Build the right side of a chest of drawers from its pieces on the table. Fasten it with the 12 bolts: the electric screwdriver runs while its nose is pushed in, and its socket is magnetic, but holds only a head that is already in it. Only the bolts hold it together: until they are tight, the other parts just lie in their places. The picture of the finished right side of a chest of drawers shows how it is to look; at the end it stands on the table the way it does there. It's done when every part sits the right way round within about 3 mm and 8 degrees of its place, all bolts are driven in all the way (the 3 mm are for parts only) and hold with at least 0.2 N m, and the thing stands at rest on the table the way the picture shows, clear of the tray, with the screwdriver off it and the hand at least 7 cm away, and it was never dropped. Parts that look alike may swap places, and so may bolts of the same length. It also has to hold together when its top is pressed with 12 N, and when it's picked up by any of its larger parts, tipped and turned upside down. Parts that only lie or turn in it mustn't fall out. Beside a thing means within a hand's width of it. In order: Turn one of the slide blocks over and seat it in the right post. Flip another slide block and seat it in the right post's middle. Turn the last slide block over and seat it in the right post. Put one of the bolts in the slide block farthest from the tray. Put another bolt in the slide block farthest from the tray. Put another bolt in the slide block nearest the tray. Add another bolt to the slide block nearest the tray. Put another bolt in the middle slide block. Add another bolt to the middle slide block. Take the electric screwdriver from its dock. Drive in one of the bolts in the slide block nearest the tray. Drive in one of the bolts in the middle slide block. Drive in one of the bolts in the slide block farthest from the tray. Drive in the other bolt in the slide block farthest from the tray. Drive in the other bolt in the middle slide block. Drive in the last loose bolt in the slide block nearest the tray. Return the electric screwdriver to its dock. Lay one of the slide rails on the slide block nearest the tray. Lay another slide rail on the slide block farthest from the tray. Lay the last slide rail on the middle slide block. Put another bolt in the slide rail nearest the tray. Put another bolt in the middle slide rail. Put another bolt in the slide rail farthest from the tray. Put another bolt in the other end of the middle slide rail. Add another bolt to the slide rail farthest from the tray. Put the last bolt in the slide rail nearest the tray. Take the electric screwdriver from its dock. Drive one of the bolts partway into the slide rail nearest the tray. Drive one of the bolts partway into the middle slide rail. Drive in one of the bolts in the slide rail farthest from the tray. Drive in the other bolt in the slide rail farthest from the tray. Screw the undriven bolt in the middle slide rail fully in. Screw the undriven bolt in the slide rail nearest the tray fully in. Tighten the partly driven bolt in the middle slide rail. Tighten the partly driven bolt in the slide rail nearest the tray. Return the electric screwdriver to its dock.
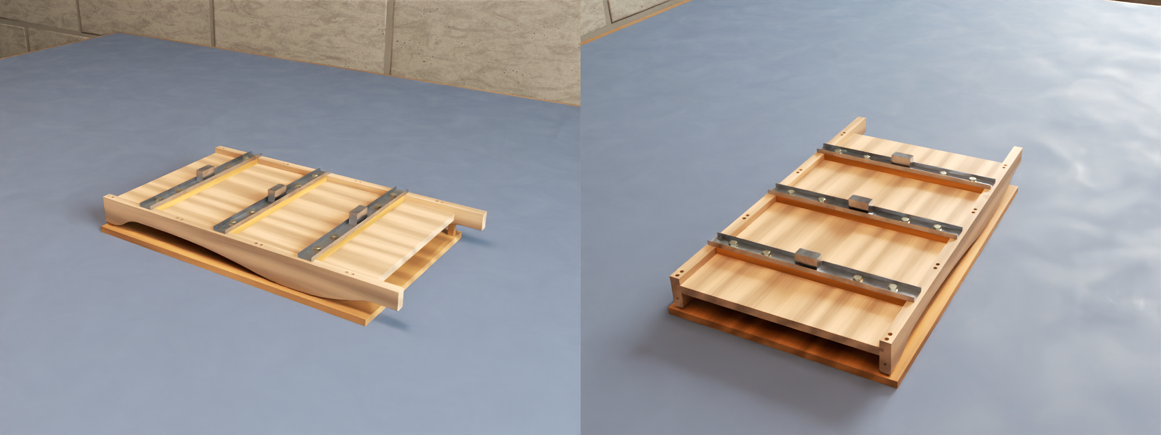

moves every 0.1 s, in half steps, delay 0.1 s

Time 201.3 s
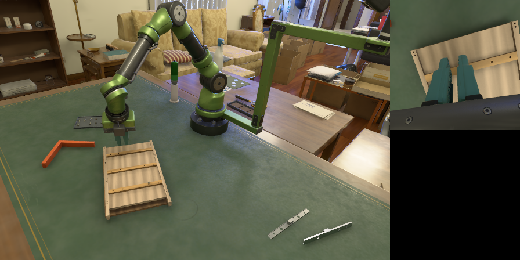C532 R445625429492594533597500523013e485526464

R437508588543506509500
R437510588543506509500e467540474
R438512586544506507500
R438514586544506507500
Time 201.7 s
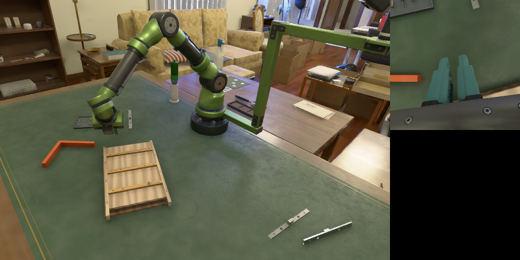C532 R431627449489577562598500518013e480533458

R439516580542506508500
R443518573538506506500
R456516560529504506500
R471512541517502503500
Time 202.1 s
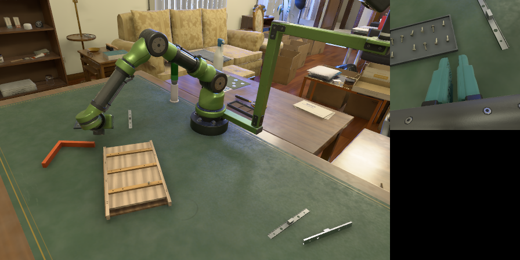C532 R418631466489555583599499513013e472545452

R486506520508500502500
R496502507
hold
hold
R500500500
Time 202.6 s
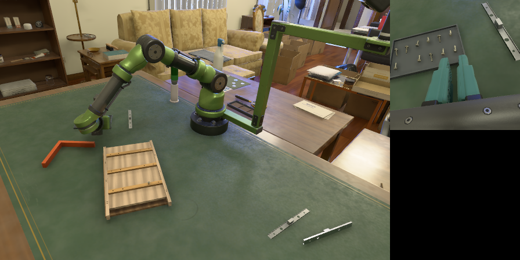C532 R415632470489550586599500513013e470550450

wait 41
R499500502
R497502512500502500500
R495504527500506500496
R494508543500508500500
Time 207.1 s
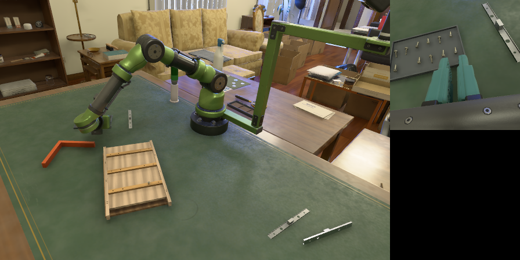C532 R415632471490550586599500512013e470550451

R493512552500508500500
R494516545500504500505
R496516535500502500500
R499514522500504500500
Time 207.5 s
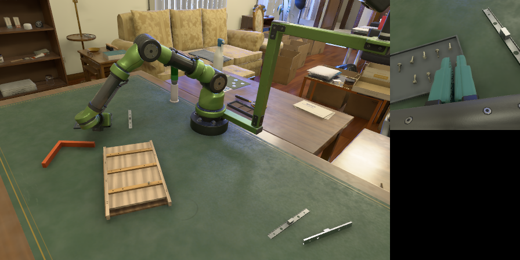C532 R414634480493550586600500507008e467550455

R498512511500508500500
R498510503500510500500e486516508
R499508502500508500500
R499506502
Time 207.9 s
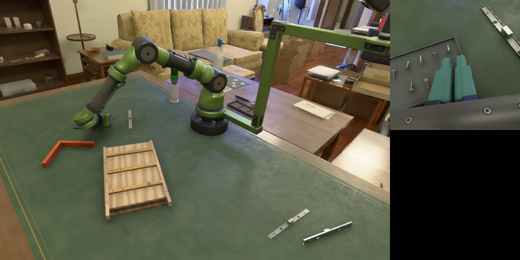C532 R413637484499550587600500501008e464553456

R500504500
hold
R500502500500500500492
hold
hold
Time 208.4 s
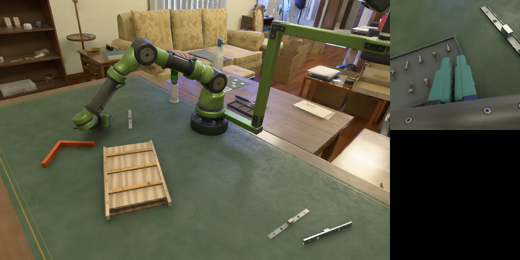C532 R413638484500550587600500500008e463554457

hold
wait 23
R500500500
R501494498498500499500
R507482488496500500500
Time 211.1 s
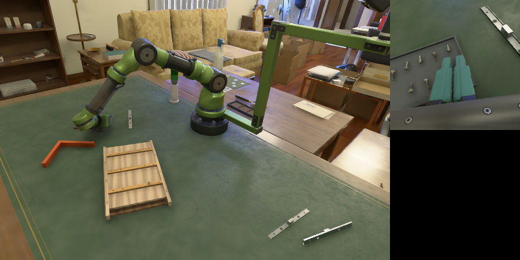C532 R413638484500550587600500500006e463554456

R513468473493498500500
R521460452485496498500
R530458434476494497500
R533460424470494499500
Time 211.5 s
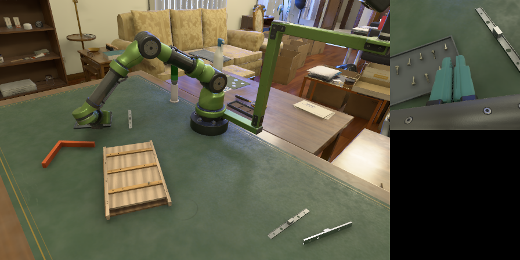C532 R416631478498556583600500502006e467547457

R535464421466492499500
R537470417464492498500
R538474416464492498500
R537478413465492496500
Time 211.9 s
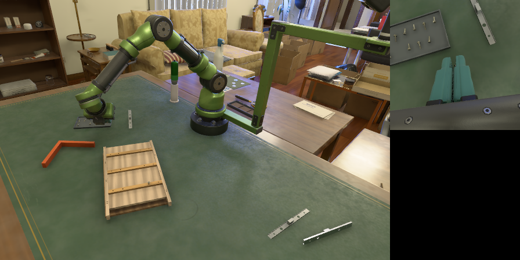C532 R424623460494574567600500508006e476535461

R537484413465492496500
R537488413465492496500
R537488413466492494500
R538490411466492494500e507488516
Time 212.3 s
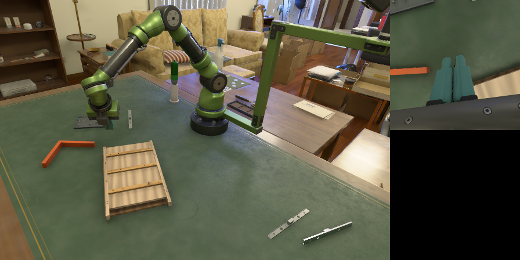C532 R432619441493589545599500515006e482528464

R537492410465492493500
R537496413465492493500
R537498413465490493500
R537502413466490491500
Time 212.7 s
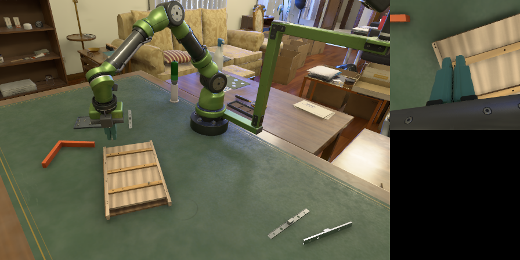C532 R440618422496598520598500521006e484526466

R536504412466492491500
R536508412466492491500
R536512412467492490500
R533514415468492491500
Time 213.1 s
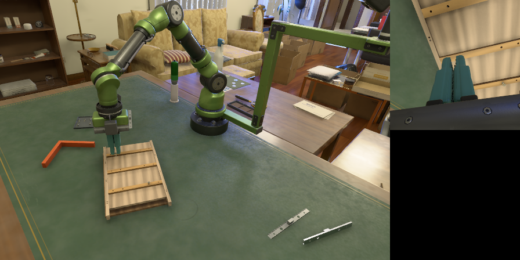C532 R448618402501600494596500528006e482527466

R533518420470492492500
R526516436479494492500
R517512459489498496500
R510506478494500499500
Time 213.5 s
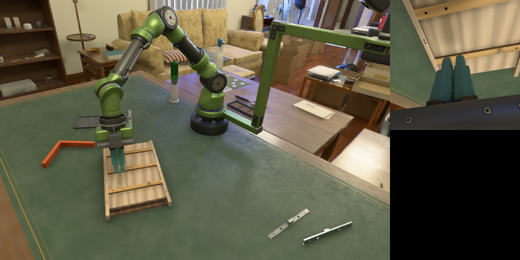C532 R455622385509596474595500533006e478532464

R505504491
hold
hold
hold
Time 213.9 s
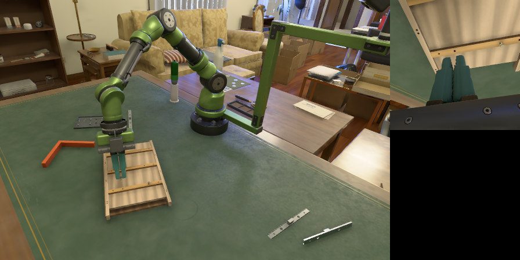C532 R457623382510595472595500533006e477533463

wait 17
R500508500
R499520502
R501528503
R502530501
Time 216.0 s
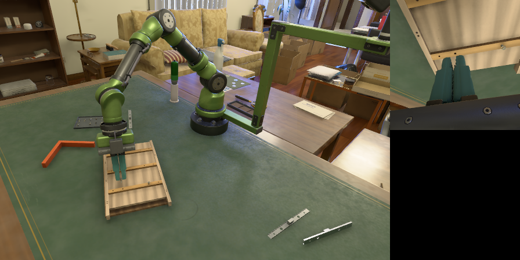C532 R457625383510595472595500533006e477533462

R501522498
R500512500
R500506500
R500506500
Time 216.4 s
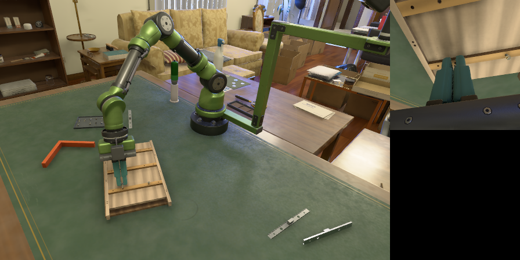C532 R457630383510595472594500533006e475535461

R502504501
hold
hold
R499500502
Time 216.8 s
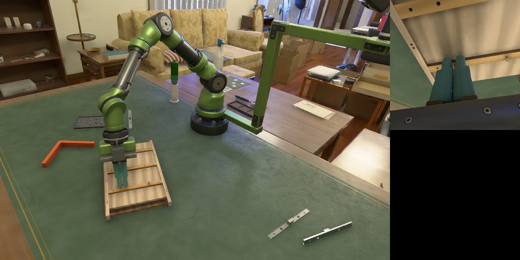C532 R457630383510595472595500533006e475535461

R497502501
hold
R501500498
hold
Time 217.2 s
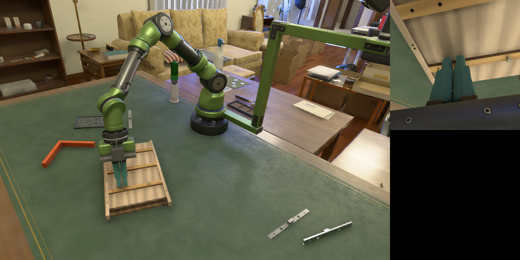C532 R457631383510595472595500533006e475535461

R503502499
R502502501
hold
R499502502
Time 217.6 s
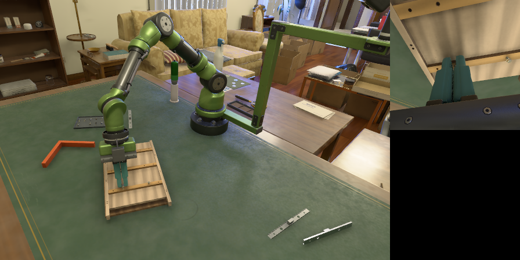C532 R457631383509595472595500533006e475535461

hold
hold
hold
hold
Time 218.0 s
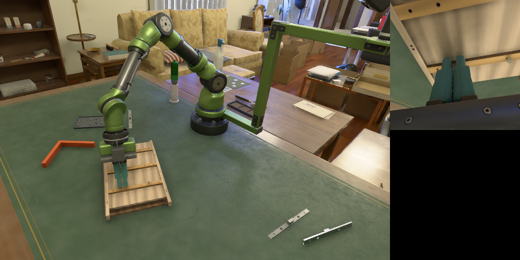C532 R457631383510595471595500533006e475536461

hold
hold
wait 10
R500502500500500500514
R500502500500500500504
